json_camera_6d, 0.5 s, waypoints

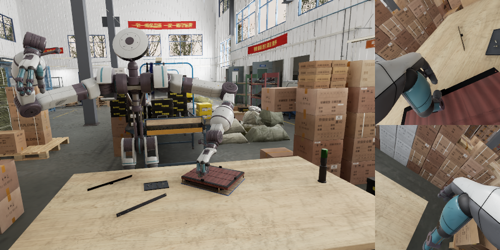R -682 -154 1043, 3 98 19, 14 18 -97, 119, tips 21 -13 152, 30 130 154, 6 130 155. L 92 301 1357, 0 100 8, 47 -8 88, 8, tips 24 -37 134, 26 -79 136, 9 -54 93. Base. Camera 630, -3 -98 -19
{"right": {"position": [-0.682, -0.154, 1.043], "rotation": [0.990, -0.058, 0.129, 0.137, 0.180, -0.974], "gripper": 0.119, "thumb": [0.021, -0.013, 0.152], "index": [0.030, 0.130, 0.154], "middle": [0.006, 0.130, 0.155]}, "left": {"position": [0.092, 0.301, 1.357], "rotation": [-0.885, -0.037, 0.464, 0.465, -0.076, 0.882], "gripper": 0.008, "thumb": [0.024, -0.037, 0.134], "index": [0.026, -0.079, 0.136], "middle": [0.009, -0.054, 0.093]}, "base": [0.000, 0.000, 0.000]}

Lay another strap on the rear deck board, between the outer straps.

{"right": {"position": [-0.681, -0.154, 1.043], "rotation": [0.990, -0.058, 0.129, 0.137, 0.180, -0.974], "gripper": 0.119, "thumb": [0.021, -0.013, 0.152], "index": [0.030, 0.130, 0.154], "middle": [0.006, 0.130, 0.155]}, "left": {"position": [0.089, 0.289, 1.354], "rotation": [-0.885, -0.038, 0.464, 0.466, -0.076, 0.882], "gripper": 0.009, "thumb": [0.024, -0.038, 0.134], "index": [0.026, -0.078, 0.136], "middle": [0.009, -0.054, 0.093]}, "base": [0.000, 0.000, 0.000]}
